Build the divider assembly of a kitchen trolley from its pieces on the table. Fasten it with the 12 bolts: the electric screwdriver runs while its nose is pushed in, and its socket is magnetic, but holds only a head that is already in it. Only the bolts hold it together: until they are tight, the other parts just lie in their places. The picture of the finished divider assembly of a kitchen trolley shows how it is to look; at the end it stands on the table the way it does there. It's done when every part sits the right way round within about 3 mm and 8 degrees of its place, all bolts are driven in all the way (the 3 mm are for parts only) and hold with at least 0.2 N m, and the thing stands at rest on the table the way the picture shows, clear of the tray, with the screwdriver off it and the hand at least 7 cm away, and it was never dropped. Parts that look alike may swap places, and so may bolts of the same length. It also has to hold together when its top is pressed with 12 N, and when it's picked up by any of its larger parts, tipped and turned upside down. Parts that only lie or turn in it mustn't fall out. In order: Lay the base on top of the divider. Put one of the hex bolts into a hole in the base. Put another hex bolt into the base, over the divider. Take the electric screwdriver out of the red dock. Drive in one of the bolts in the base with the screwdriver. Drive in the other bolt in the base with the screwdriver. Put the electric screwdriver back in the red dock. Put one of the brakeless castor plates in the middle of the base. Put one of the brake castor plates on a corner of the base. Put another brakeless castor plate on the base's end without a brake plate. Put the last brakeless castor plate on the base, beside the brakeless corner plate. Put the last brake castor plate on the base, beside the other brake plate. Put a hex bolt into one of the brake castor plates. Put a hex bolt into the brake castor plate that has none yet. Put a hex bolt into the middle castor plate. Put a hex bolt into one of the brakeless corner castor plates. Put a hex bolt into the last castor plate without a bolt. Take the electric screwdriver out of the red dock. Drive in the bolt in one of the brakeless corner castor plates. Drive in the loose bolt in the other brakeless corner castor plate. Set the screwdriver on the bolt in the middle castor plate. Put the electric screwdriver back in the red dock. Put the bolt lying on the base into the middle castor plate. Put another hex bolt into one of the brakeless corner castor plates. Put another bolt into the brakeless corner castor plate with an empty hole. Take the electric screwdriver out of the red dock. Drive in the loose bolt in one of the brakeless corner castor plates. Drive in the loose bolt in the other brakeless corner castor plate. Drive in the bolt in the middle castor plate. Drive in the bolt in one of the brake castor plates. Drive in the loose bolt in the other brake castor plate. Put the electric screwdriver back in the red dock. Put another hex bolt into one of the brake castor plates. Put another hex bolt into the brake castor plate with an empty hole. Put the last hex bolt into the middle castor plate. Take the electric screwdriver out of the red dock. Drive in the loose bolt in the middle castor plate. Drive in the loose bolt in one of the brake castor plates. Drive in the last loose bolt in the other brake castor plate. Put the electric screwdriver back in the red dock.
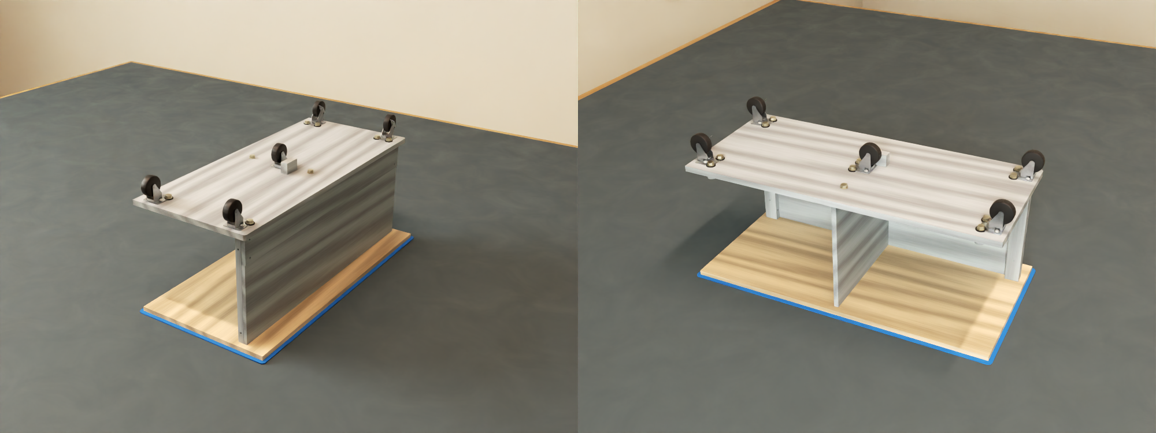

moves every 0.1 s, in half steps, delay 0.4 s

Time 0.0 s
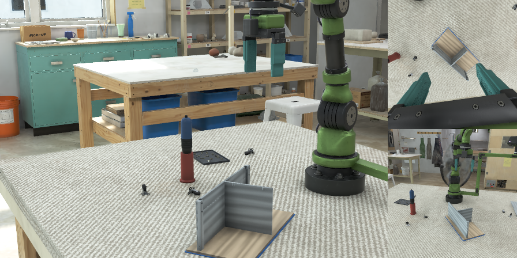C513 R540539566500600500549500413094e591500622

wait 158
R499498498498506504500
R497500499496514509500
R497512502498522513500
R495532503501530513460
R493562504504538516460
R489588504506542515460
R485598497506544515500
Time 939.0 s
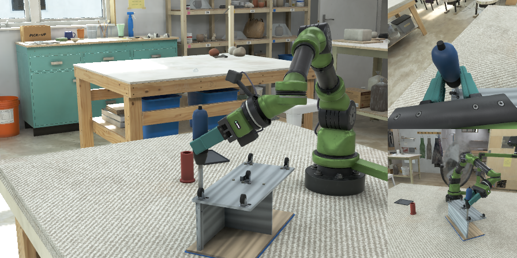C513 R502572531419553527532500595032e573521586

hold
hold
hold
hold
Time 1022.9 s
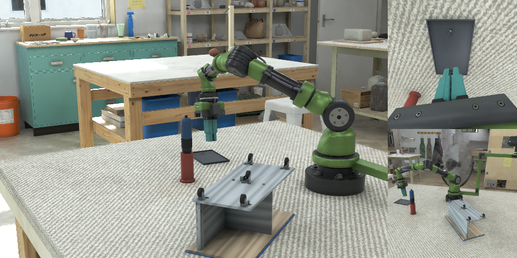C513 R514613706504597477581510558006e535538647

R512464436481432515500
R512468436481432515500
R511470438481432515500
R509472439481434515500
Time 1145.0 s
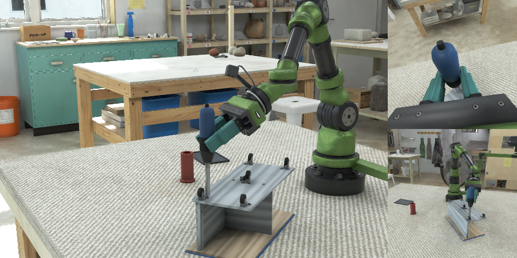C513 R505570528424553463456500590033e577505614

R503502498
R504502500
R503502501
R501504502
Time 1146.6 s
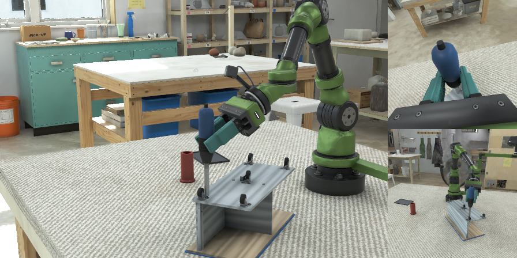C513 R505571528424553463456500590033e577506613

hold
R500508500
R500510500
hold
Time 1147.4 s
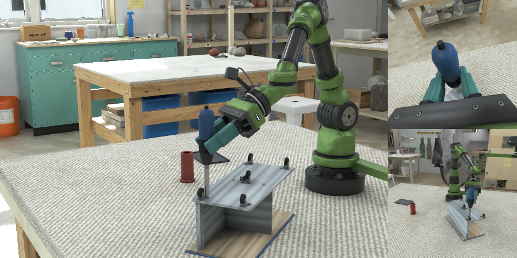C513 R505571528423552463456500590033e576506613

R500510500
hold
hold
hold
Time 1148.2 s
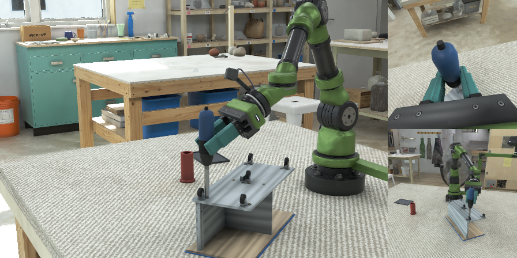C513 R505572528423552463456500590033e576506613

hold
hold
hold
R500508500
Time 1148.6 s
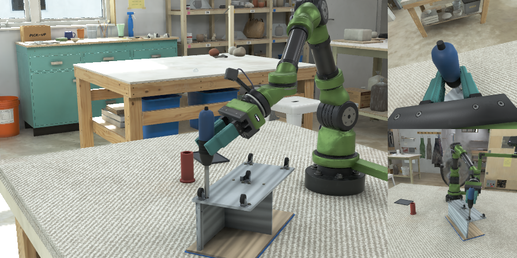C513 R505572528424552463456500590033e576506613

hold
hold
R500510500
hold
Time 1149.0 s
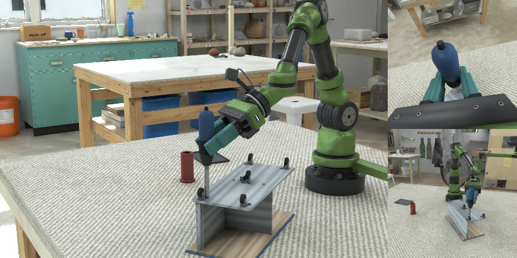C513 R505572528424553463456500590033e576506613

hold
hold
hold
hold
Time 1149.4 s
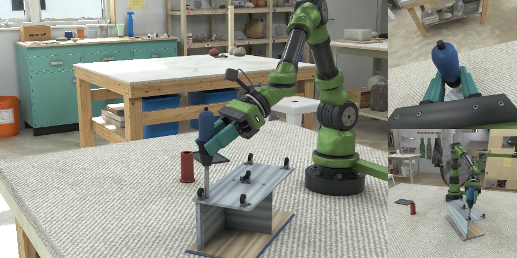C513 R505572528424553463456500590033e576506613

R500508500
hold
hold
R500510500
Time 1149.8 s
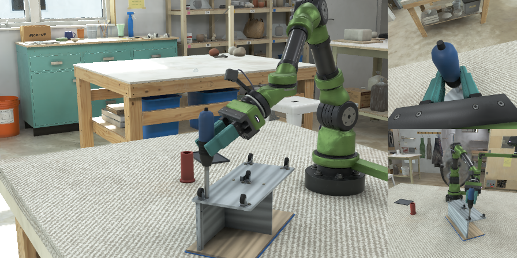C513 R505572528424553463456500590033e576506613

hold
hold
hold
hold
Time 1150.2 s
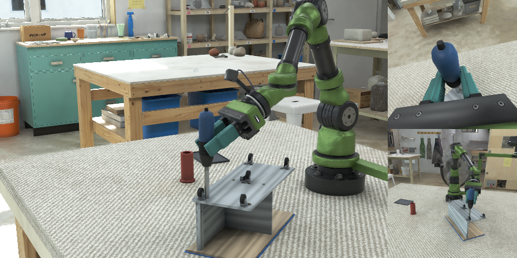C513 R505572528424553463456500590033e576506613

R500510500
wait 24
R500506500
R500502500
R500494500
R502488499
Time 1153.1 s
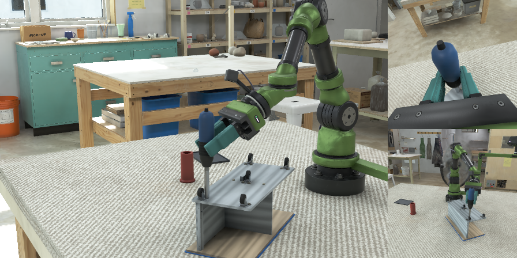C513 R505573528423552463456500590033e576506613

R500482500
R500468500
R500460507498502501500
R498458520495510503500
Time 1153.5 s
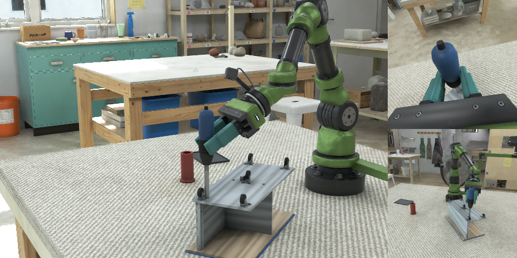C513 R505572528424553463456500590033e576506613

R493458541493518504500
R488464567494528501500
R484480590495536499500
R481504600497538495500
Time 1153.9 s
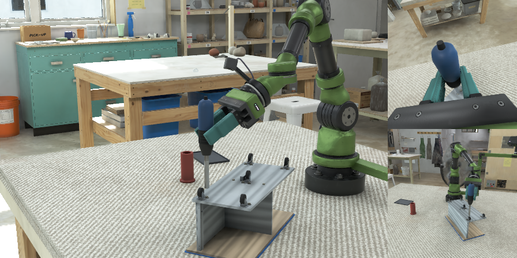C513 R505565529423553464458501591033e578505615

R479524604500538493500
R479536604502536492500
R481540603502534492500
R482542602504534491500
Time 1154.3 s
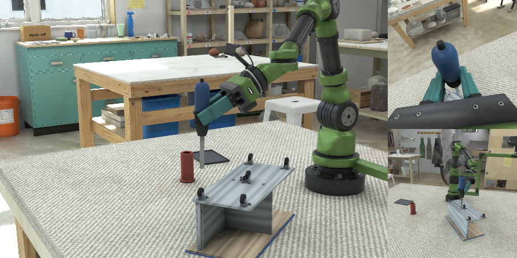C513 R502560545417551479479505598033e585502620

R484540601504534491500
R486534605505534493500
R487526606506534494500
R489516605504536495500
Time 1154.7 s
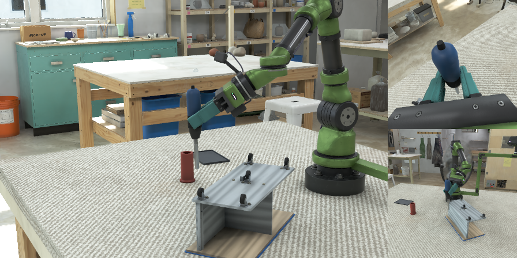C513 R498568569418557503506505600033e587501623

R488506608503536498500
R491496609505536501500
R493488608505536501500
R494484607505538504500
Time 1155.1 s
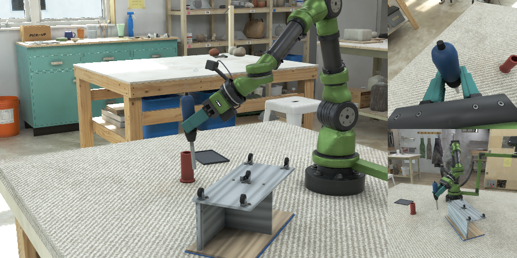C513 R495575592425561526532500595033e587501624

R494480607506540506500
R494478607504540507500
R497482603504540507500
R499492595504542507500
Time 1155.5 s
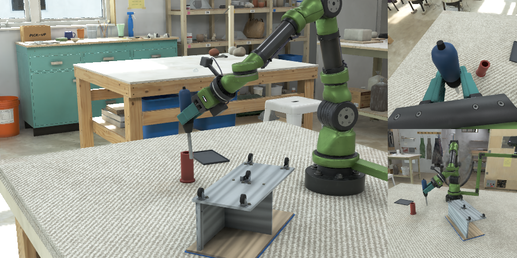C513 R493574616435560547557497582033e587501626

R499502579503540505500
R500516560502534503500
R501524541502528503500
R502522524501520502500e464512502
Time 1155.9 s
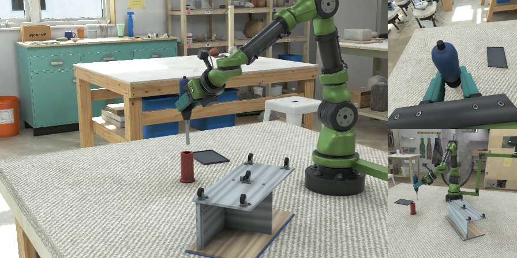C513 R493570639450555567580499560033e585501628

R501516511500512500500
hold
hold
hold
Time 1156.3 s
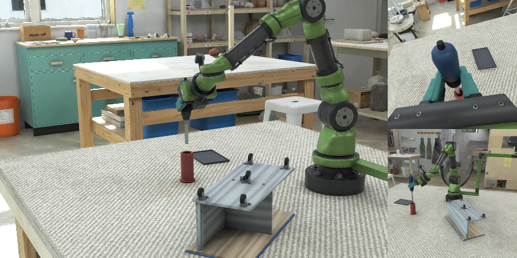C513 R493574651467553578592500539033e576503627

hold
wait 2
R500506500
R500520500
R500536500
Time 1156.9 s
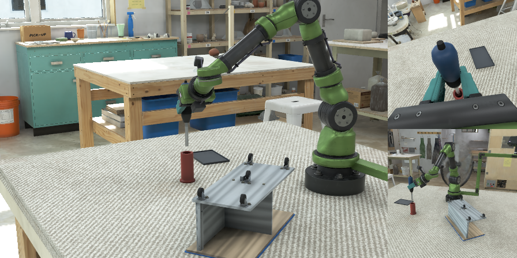C513 R493576652470553579593500536033e573504627

R501546497
R502552499
R500554500
R500550500
R500546500
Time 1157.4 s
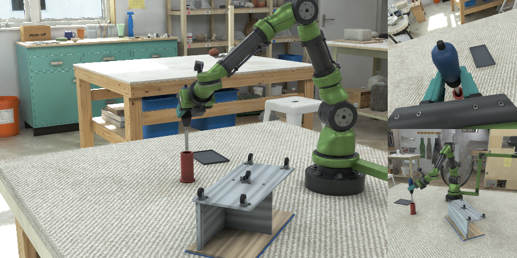C513 R493580652470553579593500536033e571505627

R500540500
R502534499
R502524499
R500516500
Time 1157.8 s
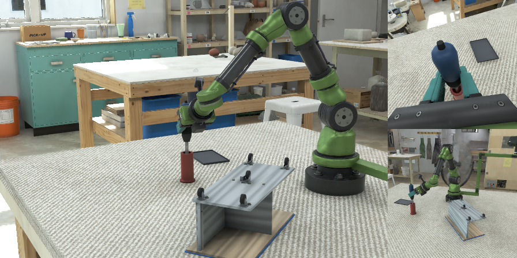C513 R493592652470553579594500535033e565509625

R499512498
R500508500
hold
hold
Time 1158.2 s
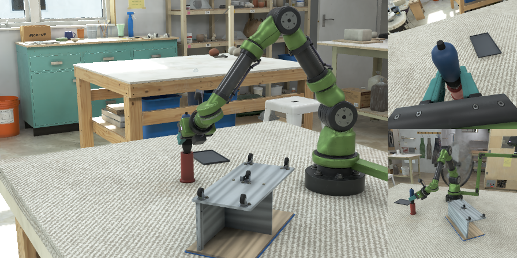C513 R493600652470553579594500535033e560511624

hold
hold
hold
R500500500500500500525
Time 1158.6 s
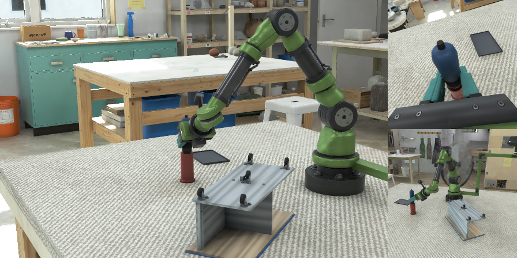C513 R493602652470553579593500536033e559512624

hold
hold
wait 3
R501500497
R504500491
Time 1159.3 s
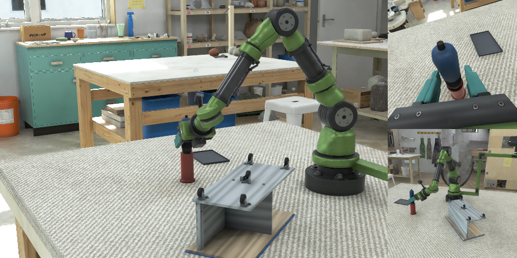C513 R493601652470553579593500536056e559512624

R506498483
R511496471
R517492461
R520486454
R517486458
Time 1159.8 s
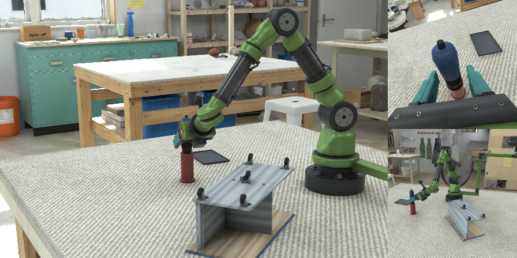C513 R494601651470553579593500536058e559512624

R508492474
hold
hold
R501500502
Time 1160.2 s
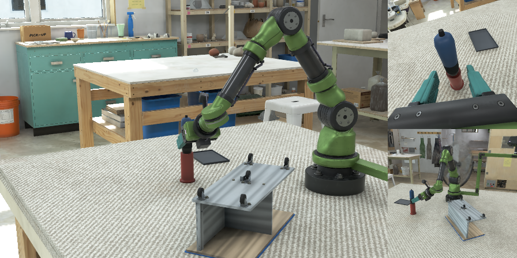C513 R497600643470553579593500536058e561511621

hold
hold
hold
hold
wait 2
